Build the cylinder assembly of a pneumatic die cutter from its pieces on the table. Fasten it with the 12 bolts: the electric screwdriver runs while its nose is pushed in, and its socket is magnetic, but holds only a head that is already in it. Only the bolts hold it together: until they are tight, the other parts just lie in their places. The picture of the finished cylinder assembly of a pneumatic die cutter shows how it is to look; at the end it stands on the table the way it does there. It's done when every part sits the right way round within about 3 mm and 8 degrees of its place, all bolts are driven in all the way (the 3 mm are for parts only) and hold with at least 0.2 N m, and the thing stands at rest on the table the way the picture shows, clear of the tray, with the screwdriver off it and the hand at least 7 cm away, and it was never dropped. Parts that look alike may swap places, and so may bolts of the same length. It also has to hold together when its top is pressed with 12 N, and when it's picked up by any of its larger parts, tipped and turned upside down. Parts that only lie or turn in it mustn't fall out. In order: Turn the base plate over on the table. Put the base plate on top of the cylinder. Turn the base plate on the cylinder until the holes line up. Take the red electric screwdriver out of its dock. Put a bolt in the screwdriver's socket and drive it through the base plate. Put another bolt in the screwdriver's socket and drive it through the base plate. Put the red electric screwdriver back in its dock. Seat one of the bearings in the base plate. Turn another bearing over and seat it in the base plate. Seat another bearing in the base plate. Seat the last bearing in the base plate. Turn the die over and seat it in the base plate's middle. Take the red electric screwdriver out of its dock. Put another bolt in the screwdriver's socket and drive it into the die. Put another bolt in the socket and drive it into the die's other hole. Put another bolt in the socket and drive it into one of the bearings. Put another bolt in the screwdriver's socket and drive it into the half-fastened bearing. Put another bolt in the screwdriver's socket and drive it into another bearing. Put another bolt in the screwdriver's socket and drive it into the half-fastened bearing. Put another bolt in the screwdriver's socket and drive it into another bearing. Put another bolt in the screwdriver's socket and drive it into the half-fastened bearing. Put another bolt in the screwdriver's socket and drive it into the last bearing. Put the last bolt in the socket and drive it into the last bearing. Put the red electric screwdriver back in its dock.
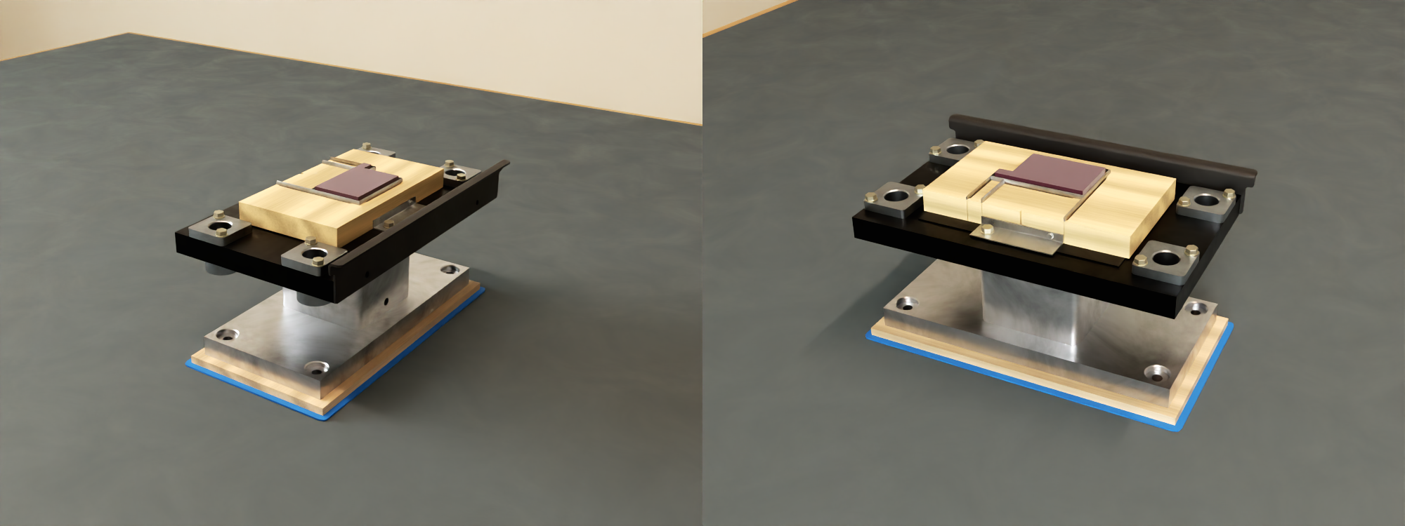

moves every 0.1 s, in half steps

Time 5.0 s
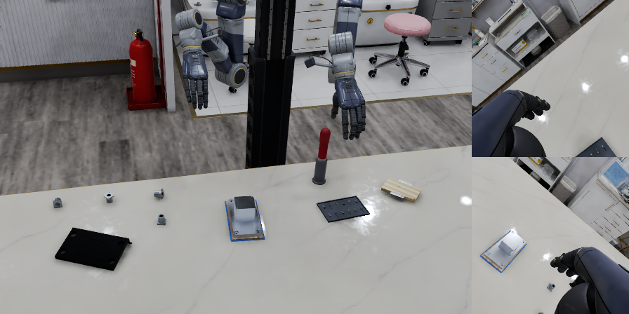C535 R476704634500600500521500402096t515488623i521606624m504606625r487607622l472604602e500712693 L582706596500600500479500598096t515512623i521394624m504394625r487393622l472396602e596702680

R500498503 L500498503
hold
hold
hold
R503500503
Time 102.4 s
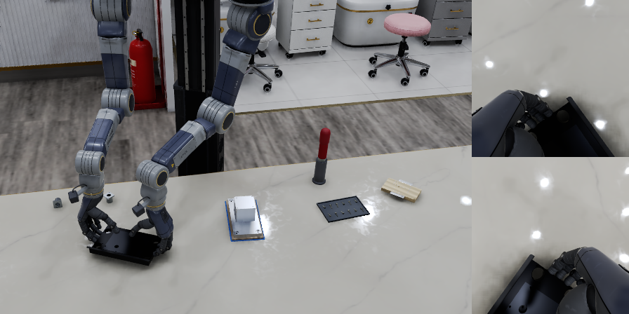C535 R409775548556581480421559518072t515504625i521590625m504592626r487589622l473591608e411710632 L440775540442581511422442524073t515496624i521409625m504408626r487411622l473410609e490706607

Ri500486500 Lm500519498
Ri500485499m500481497 Lm500519497
R523494494 Li500515499m500520497
Rm500481497r500497500 Li500516499r500503500
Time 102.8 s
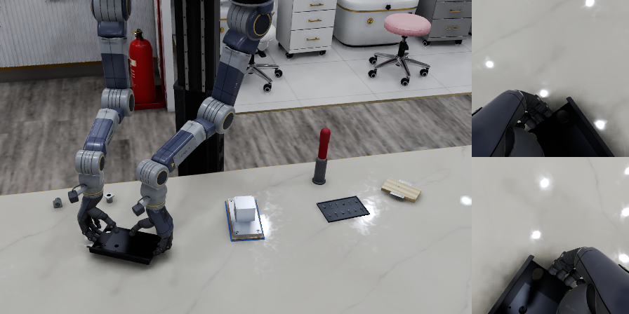C535 R409774548555581480421559518071t515504625i521589625m504592625r488589622l473591608e411710632 L440774540443581511422442524072t515496624i521410625m504408626r487411622l473410609e490706608

Ri500486500m500480497
Lm500520497e503498489
Li500515500m501521497r501502500
R523494494m500479497 L477492503
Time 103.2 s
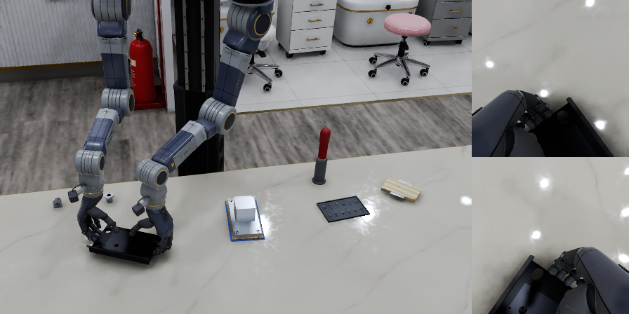C535 R409774548555581480421559518071t515505625i521589625m504592625r487589621l473591608e411710632 L440774540443581511422442524072t515496624i521411625m504409625r487411621l473410609e491706607

R523488494r501498500 L476484504m500521496
R523478494i500486501 L476474504
R523468494m500478497r500499500 L476464504m500522496r500501501
R521458493 L476454504
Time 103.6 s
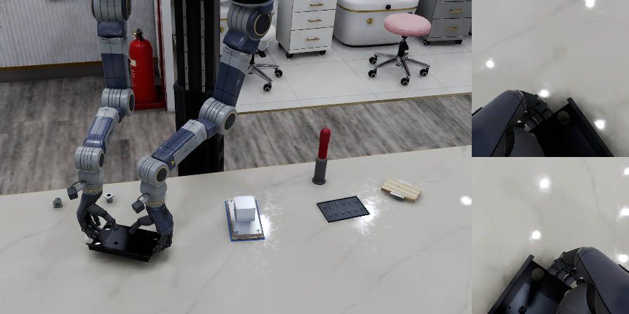C535 R409771548555581480421559518071t515505625i521589625m504591625r488589621l473591608e411710632 L440771540443581511422442524071t515496624i521411625m504409625r488411622l473410609e491706607

R523446492 L476444504
R523438492m500477496 L476438507i499514501r500501500
R524436493496498493500 L476436507m500522497
R525438494r500499501 L476436507499502510500r500500499
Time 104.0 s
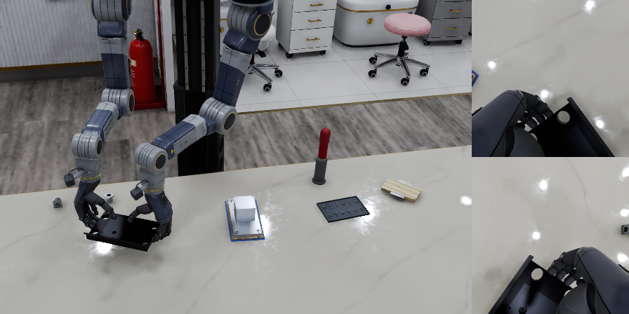C535 R409759547555581479421559518071t515505625i521589626m504591625r488589621l473591608e411710631 L440760540443581511422442523071t515496624i521411626m504409625r488411622l473410609e491706607

R527438496 L477432506i500514500m501523496
R527440496496496493500m500476496r500500501 L479432507
R525446497 L476442507
R524456499i500486500 L476456507m500524496
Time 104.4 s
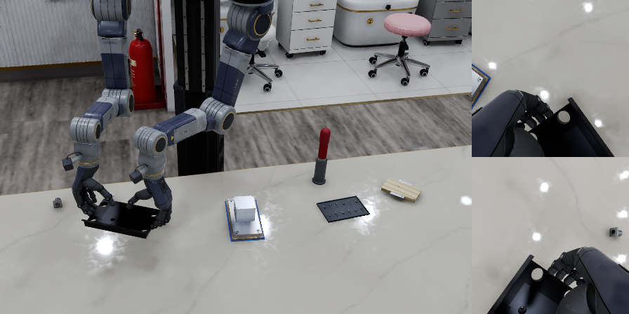C535 R409747548555581479421558518071t515505625i521589626m504591625r488590622l473591608e411709630 L440747539442581510422442524071t515496624i521411626m504409625r488411621l473410609e490706606

R524468499496498493500m501476496r500499499 L476468507
R523478497m501475496 L476476507r499500500
hold
Ri500486499 L477490508m501525496
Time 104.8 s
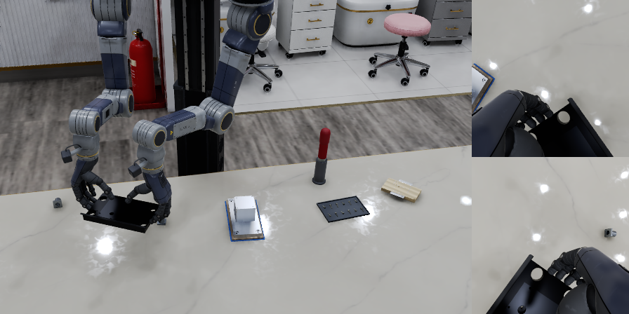C535 R409743548555581478421558518070t515505625i521589626m504591625r487589621l473591608e411709629 L440743539442581510422442524071t515496624i521411626m504409625r487410621l473410609e489705606

Li499514499r500500501
Ri500487499m500475495r500501500
hold
Li500513500m500526496 B499500500
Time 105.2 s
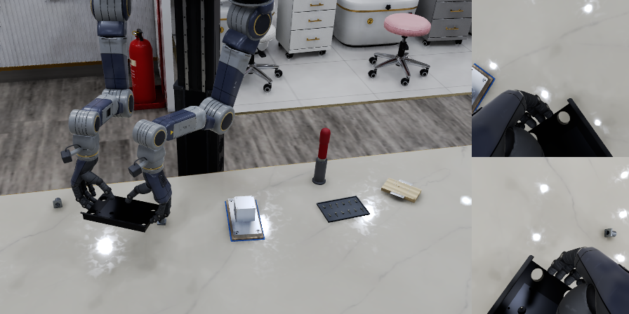C535 R409743548555581478421558518070t515505625i521588625m504590625r487590621l473591608e411709629 L440743539442581510422442524071t515496624i521412625m504409625r487410622l473410609e489705606

Ri500488500m500474495 Li500512500r500500499 B490498500
B476495500
L476490516497502508500m500526495 B461492500
B451490500
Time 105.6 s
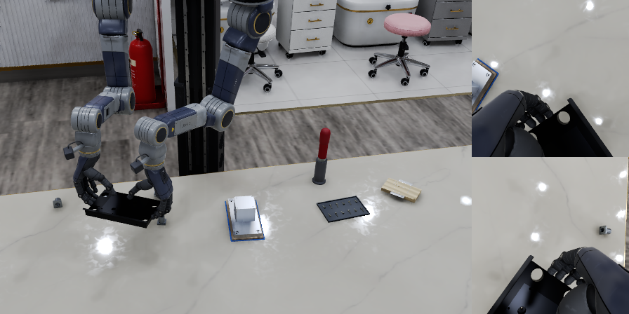C535 R409744556555581479421558518070t515505625i521588625m504590625r487590621l473591608e411709639 L440744547442581510422442524071t515496624i521412625m504409625r487410621l473410609e490706616

Ri499489501 Li499512500 B446489500
Lm500527495 B448489500
B456491500
Ri500489500 Li500511500 B469494500
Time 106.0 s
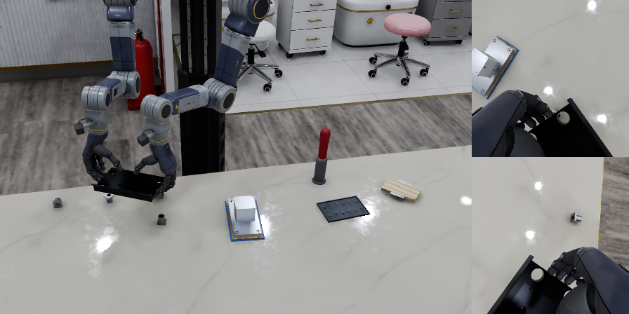C535 R410742582555581478421558517070t515505625i521589626m504590625r487590621l473591608e412709661 L441742573442581509422442525071t515496624i521412625m503409625r487410621l473410609e490705638

Rm500473495 B485497500
hold
Lm501528495
Ri500490500
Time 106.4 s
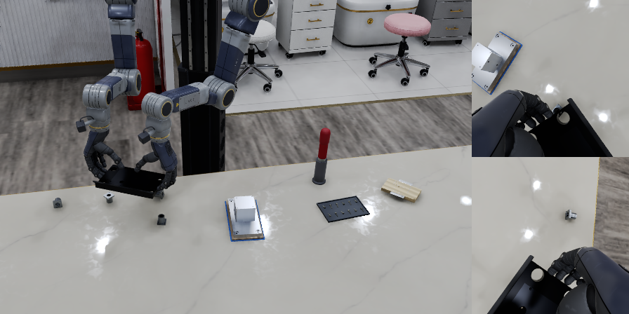C535 R410743584555581478421558518070t515505625i521588626m504590625r487590621l473591608e412709665 L441743575442581509422442524071t515496624i521411625m504409625r487410621l473410609e490705642

hold
hold
Li500510501
Rm500472495
